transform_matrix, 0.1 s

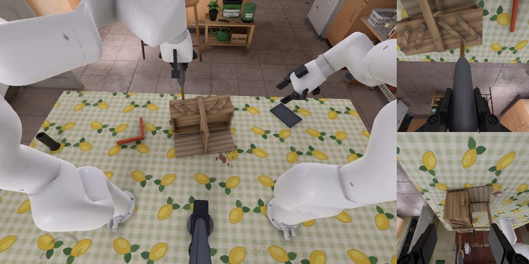R 480 -326 254, 0 57 -82, -100 -1 0, 75. L 491 97 371, 34 1 -94, -3 100 1, 32. Camera -89 3 796, 55 2 -83, 4 -100 0
right matrix: 0.006 -1.000 -0.004 0.480 -0.820 -0.007 0.572 -0.326 -0.572 0.000 -0.820 0.254; gripper: 0.075
left matrix: -0.939 -0.027 0.343 0.491 -0.024 1.000 0.015 0.097 -0.343 0.006 -0.939 0.371; gripper: 0.032

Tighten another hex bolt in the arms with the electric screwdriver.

left matrix: -0.939 -0.027 0.344 0.491 -0.024 1.000 0.014 0.097 -0.344 0.005 -0.939 0.383; gripper: 0.001
